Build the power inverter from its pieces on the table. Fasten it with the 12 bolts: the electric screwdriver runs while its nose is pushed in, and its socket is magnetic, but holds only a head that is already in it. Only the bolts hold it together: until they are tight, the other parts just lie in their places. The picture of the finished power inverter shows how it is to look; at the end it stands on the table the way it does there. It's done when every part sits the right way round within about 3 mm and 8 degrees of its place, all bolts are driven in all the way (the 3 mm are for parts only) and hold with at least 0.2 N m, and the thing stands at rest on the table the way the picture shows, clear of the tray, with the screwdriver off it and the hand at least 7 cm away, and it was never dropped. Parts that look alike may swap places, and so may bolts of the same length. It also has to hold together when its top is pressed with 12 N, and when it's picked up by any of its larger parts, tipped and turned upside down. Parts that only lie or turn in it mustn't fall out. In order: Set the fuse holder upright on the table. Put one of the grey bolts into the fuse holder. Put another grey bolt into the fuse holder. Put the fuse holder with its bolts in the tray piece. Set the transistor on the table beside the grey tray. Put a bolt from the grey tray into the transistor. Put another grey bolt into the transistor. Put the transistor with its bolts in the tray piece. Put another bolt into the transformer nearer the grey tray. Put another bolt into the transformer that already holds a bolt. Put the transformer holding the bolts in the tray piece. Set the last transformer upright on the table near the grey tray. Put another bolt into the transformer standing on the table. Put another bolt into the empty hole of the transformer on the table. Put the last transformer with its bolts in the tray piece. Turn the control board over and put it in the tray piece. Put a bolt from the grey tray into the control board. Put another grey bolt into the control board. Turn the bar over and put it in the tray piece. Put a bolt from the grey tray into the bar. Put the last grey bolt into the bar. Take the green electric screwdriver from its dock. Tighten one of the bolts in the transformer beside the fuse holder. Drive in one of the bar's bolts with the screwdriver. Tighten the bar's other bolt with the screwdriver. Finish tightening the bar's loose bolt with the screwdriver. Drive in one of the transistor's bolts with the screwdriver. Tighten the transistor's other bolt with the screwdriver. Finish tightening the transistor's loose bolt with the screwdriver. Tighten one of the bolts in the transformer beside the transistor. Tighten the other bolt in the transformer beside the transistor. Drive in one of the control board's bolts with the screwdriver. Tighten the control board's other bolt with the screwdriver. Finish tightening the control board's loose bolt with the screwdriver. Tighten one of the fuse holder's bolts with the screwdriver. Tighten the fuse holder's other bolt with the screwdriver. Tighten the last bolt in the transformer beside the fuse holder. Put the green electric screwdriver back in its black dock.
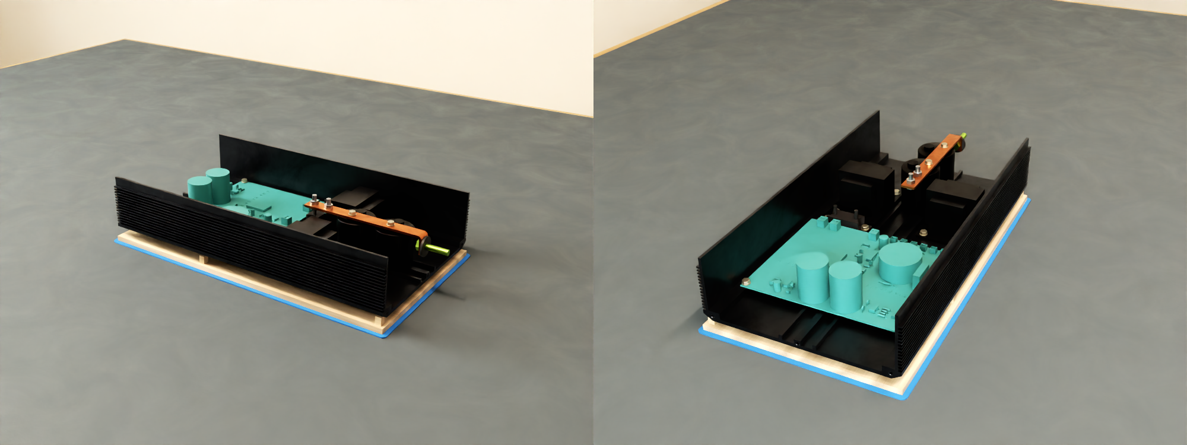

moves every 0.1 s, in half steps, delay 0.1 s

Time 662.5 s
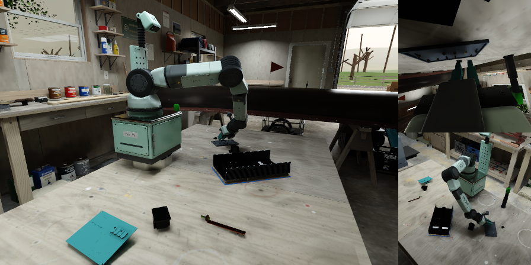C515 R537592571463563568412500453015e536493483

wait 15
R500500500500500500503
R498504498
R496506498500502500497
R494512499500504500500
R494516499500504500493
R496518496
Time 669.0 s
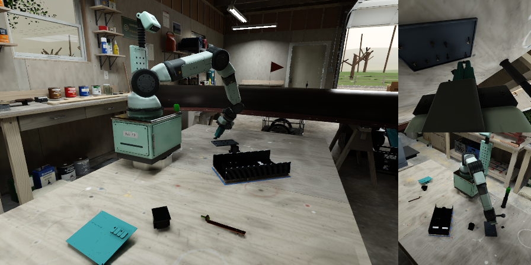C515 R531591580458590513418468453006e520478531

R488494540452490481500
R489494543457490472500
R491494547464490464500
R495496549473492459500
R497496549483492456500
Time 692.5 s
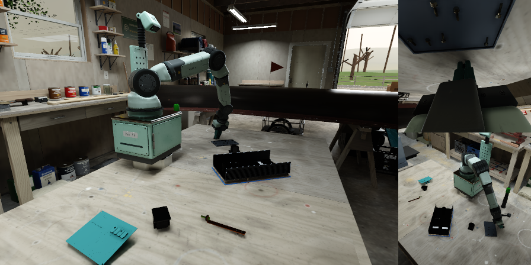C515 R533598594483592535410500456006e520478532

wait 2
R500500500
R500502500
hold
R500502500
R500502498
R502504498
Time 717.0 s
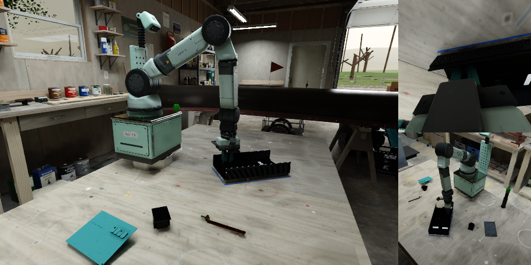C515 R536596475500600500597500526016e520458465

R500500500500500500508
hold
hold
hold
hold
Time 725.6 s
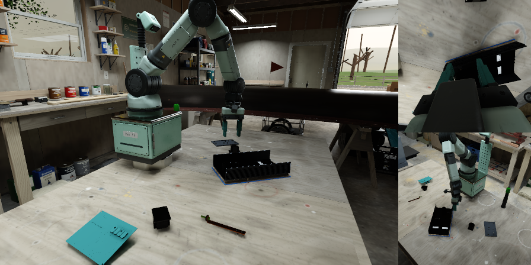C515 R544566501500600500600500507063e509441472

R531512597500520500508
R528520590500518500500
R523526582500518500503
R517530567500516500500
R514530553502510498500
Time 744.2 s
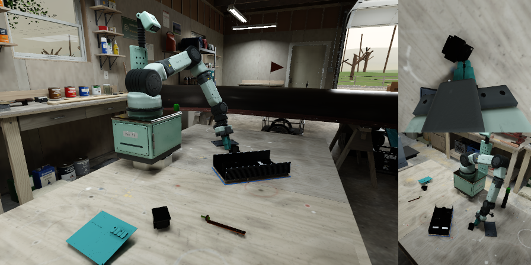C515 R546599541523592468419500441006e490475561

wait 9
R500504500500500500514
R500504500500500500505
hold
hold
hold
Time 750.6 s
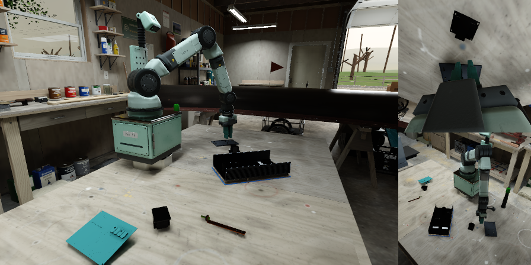C515 R546585554503599515412510454016e512455524

R507498546551510525500
R505498546549510527500
R505500548549510529500
R507504546547510527500
R506514538543508526500
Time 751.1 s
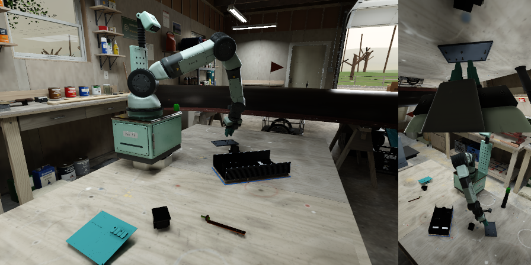C515 R548585567484580557406506466016e530473492

R505522530537506522500
R503524524526504515500
R500522518517504510500
R499520510511502507500
R498516502
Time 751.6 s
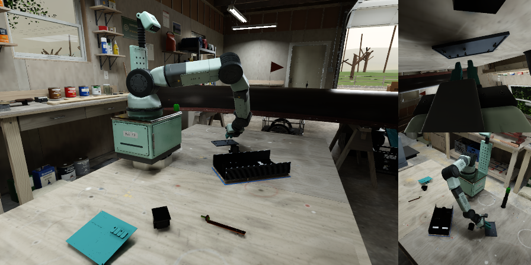C515 R549590572477563574405500470016e535492482

R500510500
hold
hold
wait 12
R500500500500500500503
R498502500
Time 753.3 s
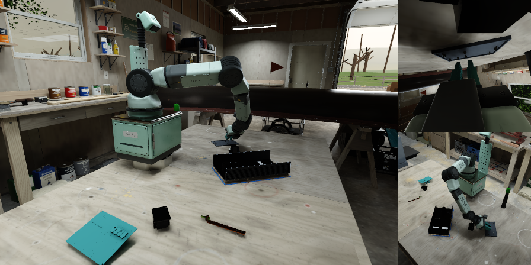C515 R549592572477563574405500470016e535494482

R498506500500502500496
R498510500
R496514500500502500492
R496518500500504500500
R496520498
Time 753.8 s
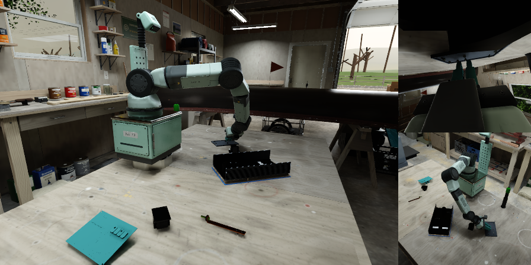C515 R548594572478563574404500471011e536495482

R498514498
R498508500
hold
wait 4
R500500500500500500489
hold
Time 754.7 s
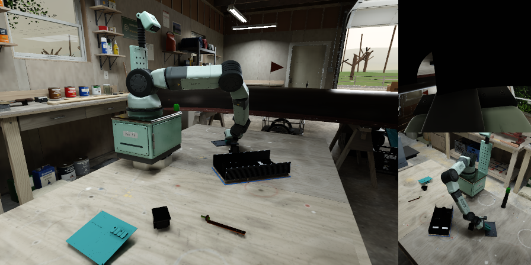C515 R548597572479563575404500472011e536498481

hold
hold
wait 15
R500498500
R500492498
R502484498500498498500
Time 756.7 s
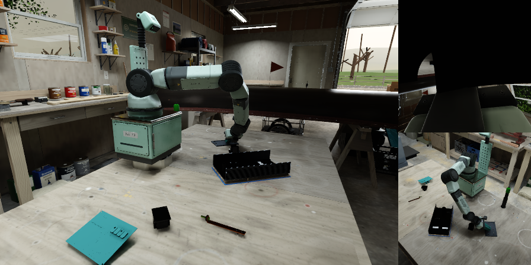C515 R548596572479563575404500472006e536497481

R502474496501494494500
R499468494501488488500
R503464490502482480500
R504464485503476474500
R506466481503470468500
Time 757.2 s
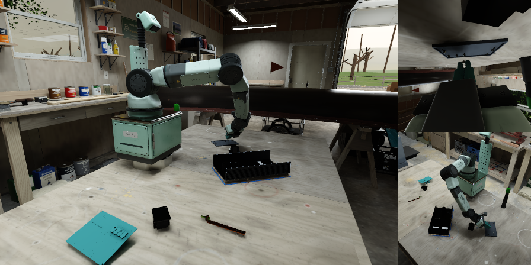C515 R548588570479565573410515460006e535489479

R508474479502466464500
R508482477502464464500
R508488477504462463500
R510490477504460463500
R509492475502460464500e496490482
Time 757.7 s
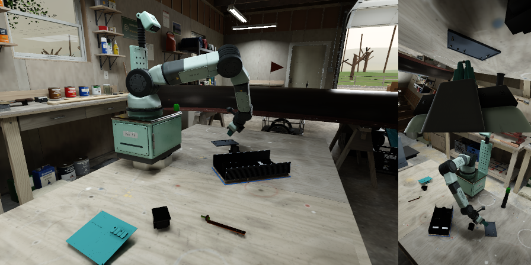C515 R551583564478571567439544434006e533483476

R507492475502462464500
R505494475504460465500
R506494477502460466500
R508496477502460466500
R508498479503458468500
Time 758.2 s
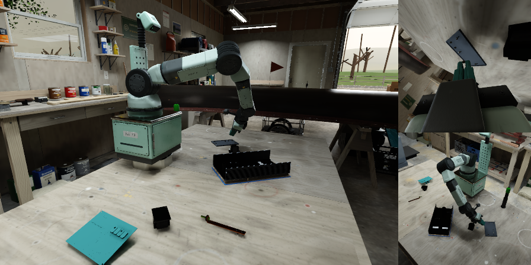C515 R552581557479577561484559421006e532480472

R510498477503458470500
R510500477503456468500
R508500477503456470500
R506500477503456470500
R508500477503456470500
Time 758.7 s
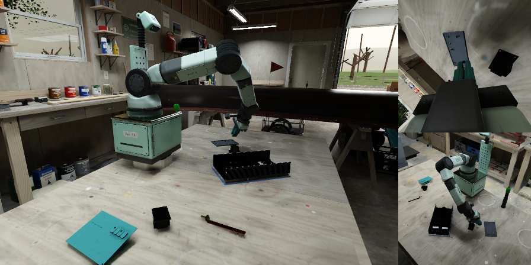C515 R555581551479581554535558426006e531480469

R508502477503456472500
R508504477503454472500
R508502477503454474500
R507502475503454475500
R509504475503454475500
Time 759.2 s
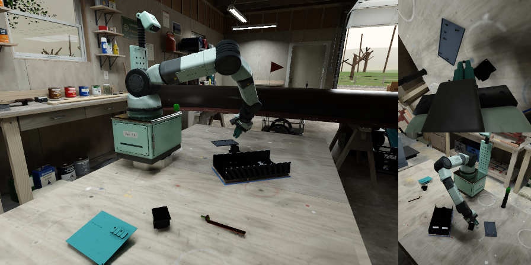C515 R557581544478585547575546453006e530482465

R510506477503454474500
R507504475501454476500
R505504475502452478500
R508504477502450478500
R508506477504452477500
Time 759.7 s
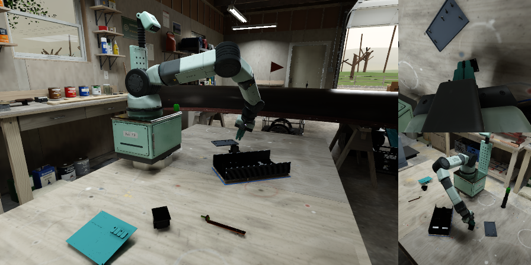C515 R559582538478589540596527493006e530484462

R507506475504452477500
R505508475502452480500
R508510477502452482500
R508512477502452482500e500522486
R506516481502456484500
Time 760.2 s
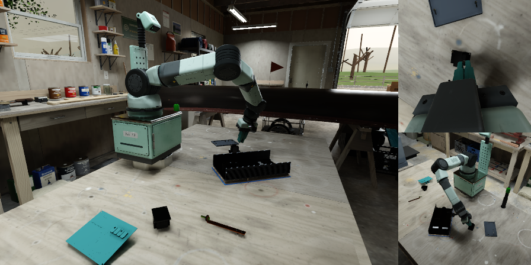C515 R561585531479592532592508538006e530488458

R504518483501464488500
R505516487501474492500
R503516492501482494500
R502512496500490496500
R500508500500496498500
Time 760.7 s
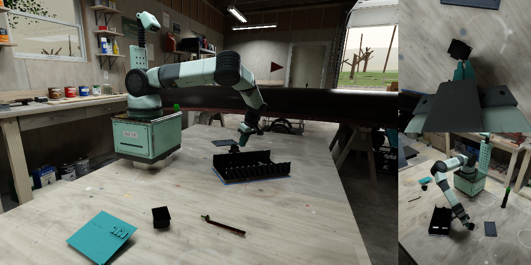C515 R561589528479594528581500559006e530491457

hold
R500500500
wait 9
R502506500
R502514498
R502524498
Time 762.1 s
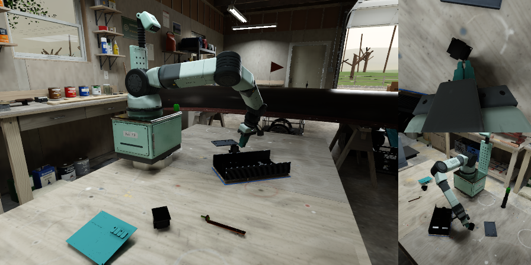C515 R562590528479594528581500559006e530493458

R502532500
R502532500
R500524500
R500516502
R500510502
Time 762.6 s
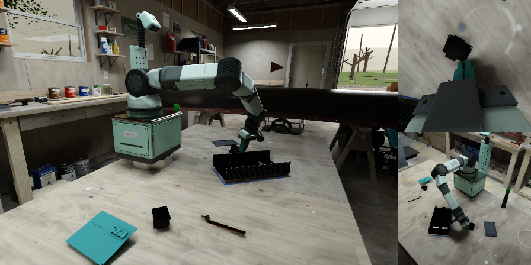C515 R562597528479594528581500559006e531497459

hold
hold
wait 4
R498502500
hold
hold
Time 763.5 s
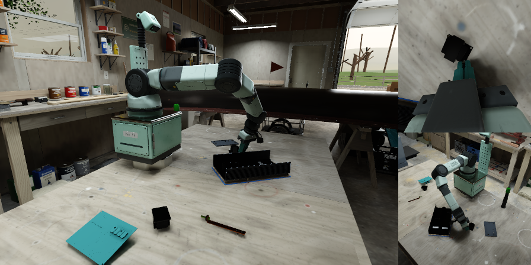C515 R562599528479594528581500559006e532498459

R500502500
hold
R500502500
R500502500
R500502500
R500502502
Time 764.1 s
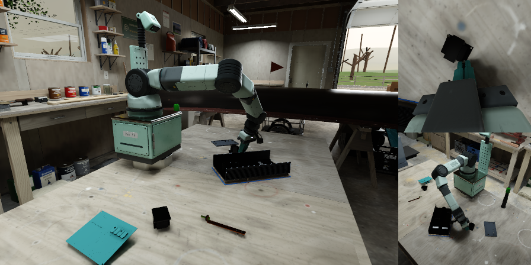C515 R562599528479594528581500559006e532498459

hold
R498502500
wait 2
R498502498
R500502498
hold
R502502500
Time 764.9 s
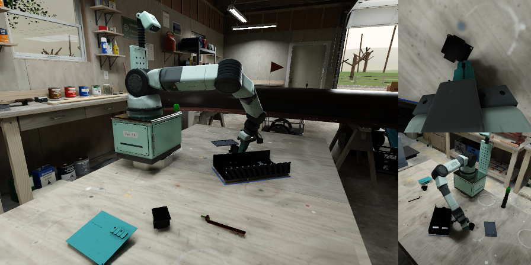C515 R562599528479594529581500559006e532498459

hold
R502502502
hold
R500502502
hold
hold
R500500500
hold
R500502500
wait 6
R500500500500500500514
R500500500500500500505
hold
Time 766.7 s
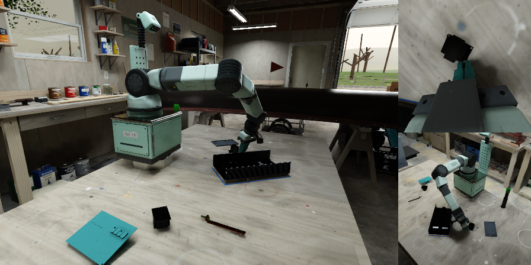C515 R562599528479594528581500559006e532498459

hold
hold
R502496500
R502488500
R502476498
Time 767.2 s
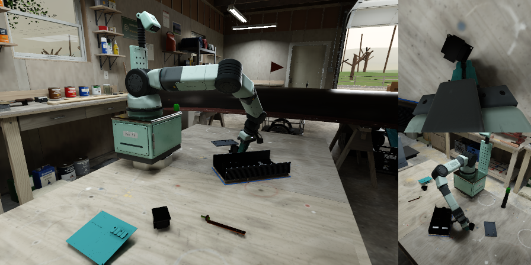C515 R562599528479594528581500559011e532497459

R502466498500500500505
R502466500
R502474500
R502484500
hold
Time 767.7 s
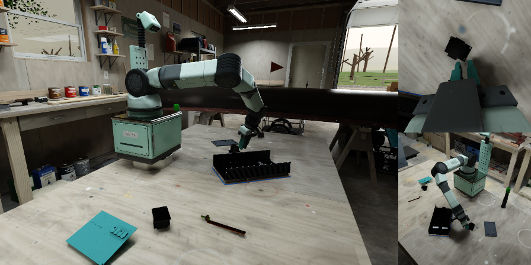C515 R563591528479594528581500559016e531492458

hold
R500500500
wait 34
R500500500500500500504
R500494500500502500500
R498488502498504500506
R494482505494510499500
R491478507488518499510
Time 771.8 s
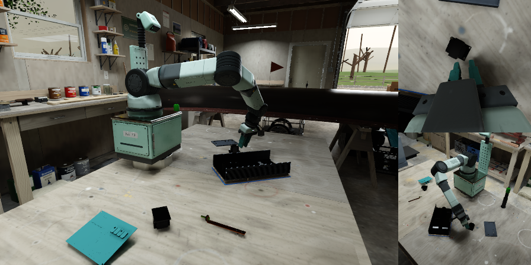C515 R562589528480594528582501557022e530489459

R487476509482526498500
R483476514477534496511
R482482516477542494500
R480490516475546493507
R479496514477544492500e490446574
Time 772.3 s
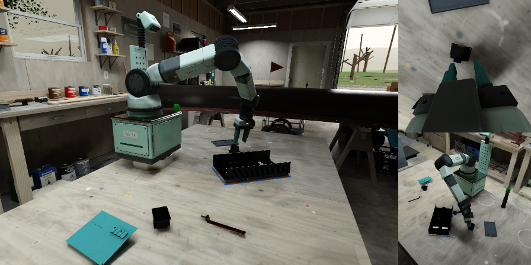C515 R559584531489598516594506533043e529475469

R481502514481540492500
R487506511485532492500
R491508507489522493500
R494510503494514497500
R496512502496506498505
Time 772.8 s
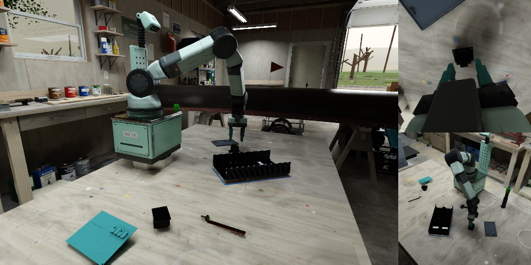C515 R554585534499600501600501498050e527465488

hold
R498504500500500500500
R500500500500500500497
R500500500500500500500
hold
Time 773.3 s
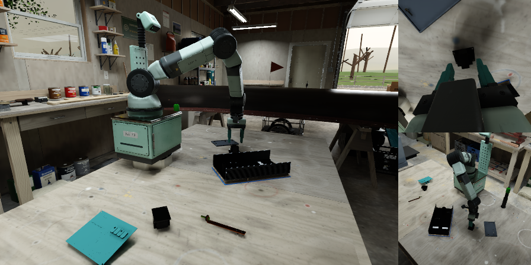C515 R554586535500600500600500497052e527465489

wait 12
R500502500
R500508500
R500520500
R498530498
R498536498
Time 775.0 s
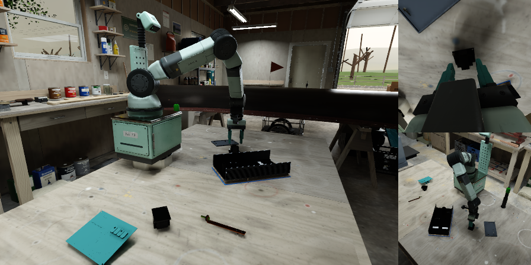C515 R554589535500600500600500497052e528468490

R500534500
R500526502
R500516502
R502508502
hold
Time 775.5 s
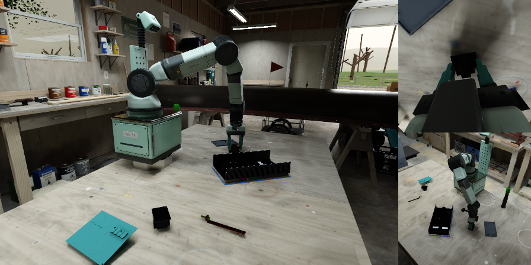C515 R554596535500600500600500497052e530472492

hold
R500500500500500500460
R500500500500500500460
R500500500500500500460
R500500500500500500460
R500500500500500500490
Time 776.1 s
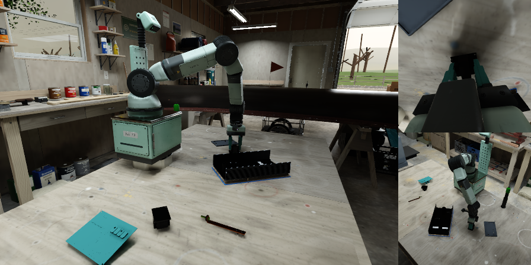C515 R554596535500600500600500497042e530472493

R500500500500500500490
R500500500500500500490
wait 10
R500498500
R500492500
R500482498
R500470496
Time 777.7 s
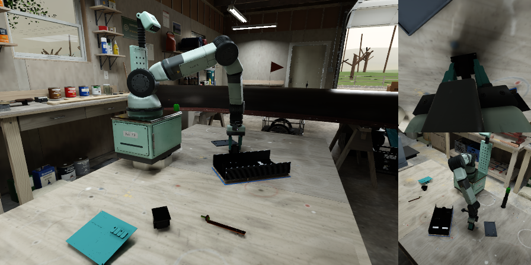C515 R554596535500600500600500497042e530471492

R499458492
R499456490
R501462490
R499472492
R499482494e497492486
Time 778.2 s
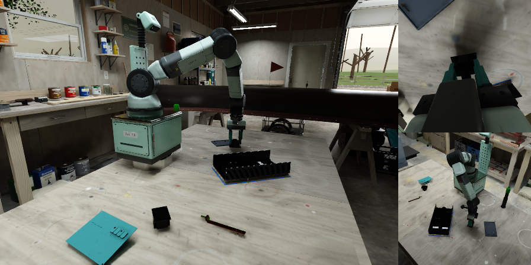C515 R554586532500600500600500497042e526464488

hold
hold
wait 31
R500496500
R500488500
R500476498
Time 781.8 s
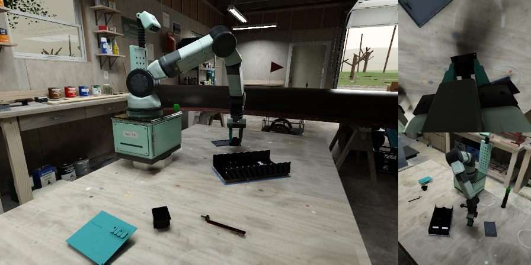C515 R553585532500600500600500497042e526463487

R502458500
R500444502
R497434494499500506500
R494434483499498512500
R493448471498496518500
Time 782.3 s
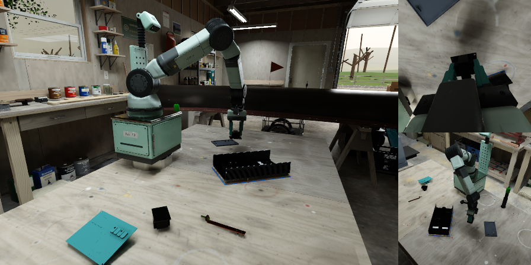C515 R553571531497600500600503497042e521456481

R490462459497494525500
R484476441495492531500
R480490428496488535500
R481498418497486532500
R485498413501488524500e498522440
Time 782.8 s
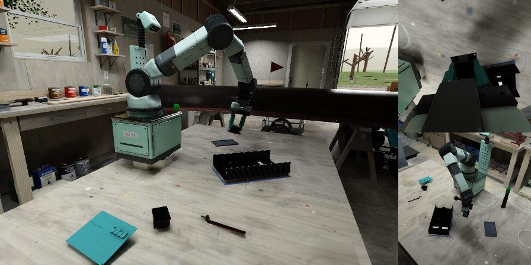C515 R549564516471596496596529505042e522460469

R488498407503488510500
R490500405506486497500
R494500410506486483500
R500500422507486473500
R503506431507488469500
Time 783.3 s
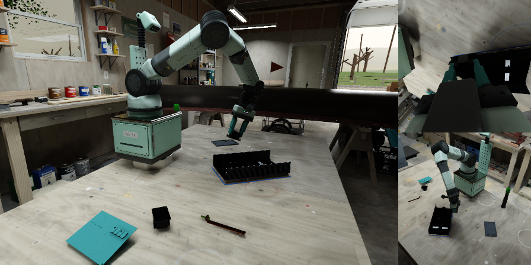C515 R546565492473596496595527518042e513455452

R501512439507492469500
R499526456505494473500
R499540472504494479500
R498556484502496486500e513522491
R499564492
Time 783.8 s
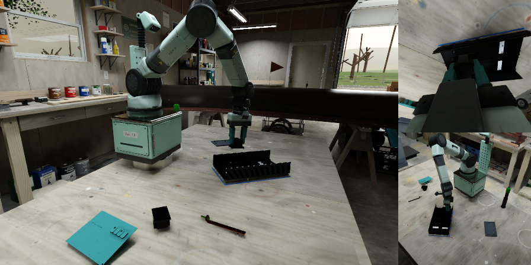C515 R546573479498600500597502526042e507453446

R500558496502500498500
R500546498
R498530500
R498518500
R500508502
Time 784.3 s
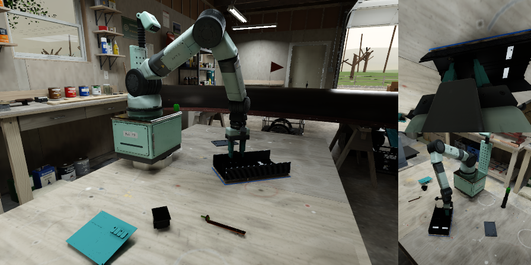C515 R546587478500600501597500526042e513460446

hold
hold
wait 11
R500500498
R502502498
R502504498
